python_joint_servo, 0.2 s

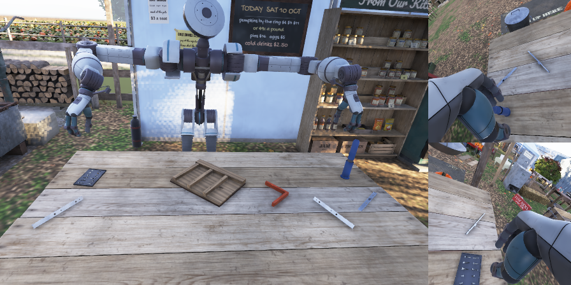R joints 80 97 -67 120 54 -61 67, 567 -582 257, 0 0 -100, 86 -51 0, 33, tips 21 31 153, 30 84 154, 6 84 154. L joints 117 94 -91 96 80 -76 28, 556 714 315, -26 -11 -96, -87 -40 28, 52, tips 21 -22 153, 33 -94 154, 9 -94 155. Torso joints 485. Base. Camera 1712 -74 750, -90 10 -43, 8 100 5
right.servo_j([1.390, 1.687, -1.167, 2.101, 0.949, -1.073, 1.164])
right.gripper.move(0.033)
right.move_thumb(0.021, 0.031, 0.153)
right.move_index(0.030, 0.084, 0.154)
right.move_middle(0.006, 0.084, 0.154)
left.servo_j([2.045, 1.636, -1.588, 1.674, 1.401, -1.321, 0.480])
left.gripper.move(0.052)
left.move_thumb(0.021, -0.022, 0.153)
left.move_index(0.033, -0.094, 0.154)
left.move_middle(0.009, -0.094, 0.155)
torso.move(0.485)
base.move(0.000, 0.000, 0.000)

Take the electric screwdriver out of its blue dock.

right.servo_j([1.389, 1.686, -1.168, 2.101, 0.949, -1.073, 1.164])
right.move_middle(0.006, 0.083, 0.154)
left.servo_j([2.020, 1.650, -1.573, 1.602, 1.369, -1.227, 0.356])
left.move_index(0.034, -0.095, 0.154)
left.move_middle(0.009, -0.095, 0.154)
